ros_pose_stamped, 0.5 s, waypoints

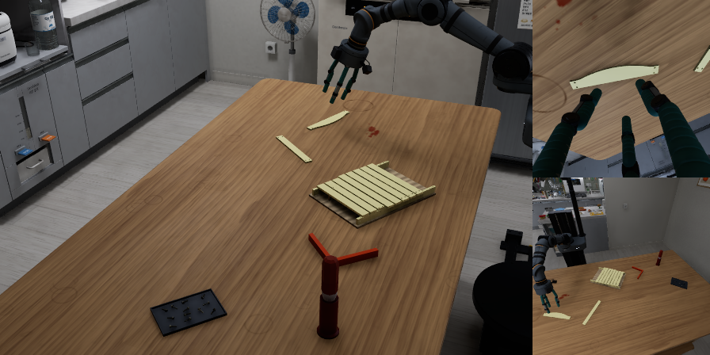R 797 -84 105, 35 1 -94, -20 98 -6, 66. Base. Camera 179 1920 945, 35 -80 -49, -92 -40 -2
pose: {position: {x: 0.7973, y: -0.0843, z: 0.1054}, orientation: {x: -0.103, y: 0.979, z: -0.011, w: 0.176}}
gripper: {position: 0.0657}
base: {forward: 0.0000, left: 0.0000, turn_left: 0.000}

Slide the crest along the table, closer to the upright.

pose: {position: {x: 0.8040, y: -0.0898, z: 0.1058}, orientation: {x: -0.090, y: 0.978, z: -0.015, w: 0.186}}
gripper: {position: 0.0651}
base: {forward: 0.0000, left: 0.0001, turn_left: 0.000}
